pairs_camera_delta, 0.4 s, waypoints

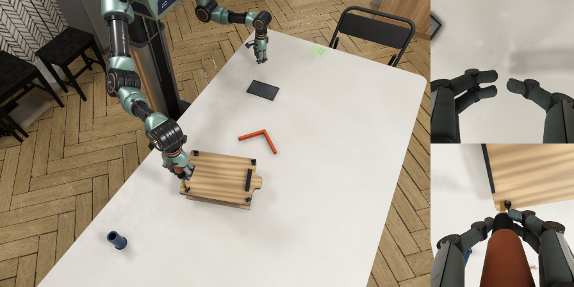R -123 106 1008, 6 57 82, 95 22 -23, 18, tips 0 -19 145, 12 16 146, -12 18 146. L 237 -455 1545, 5 55 83, -31 -78 54, 11, tips 0 14 130, 12 -14 131, -12 -14 131. Base. Camera 1088, -5 -56 -83

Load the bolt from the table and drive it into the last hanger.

R: position x=-2 y=+2 z=-1 rotation rx=-1.8 ry=-21.2 rz=-31.8 grip=-14 thumb thumb_x=+0 thumb_y=+30 thumb_z=-16 index index_x=+0 index_y=-23 index_z=-10 middle middle_x=+0 middle_y=-28 middle_z=-14 | L: position x=+0 y=+1 z=+0 grip=-1 index index_x=+0 index_y=+0 index_z=+0 middle middle_x=+0 middle_y=+1 middle_z=+0 | base forward=+0 left=+0 turn_left=+0.0
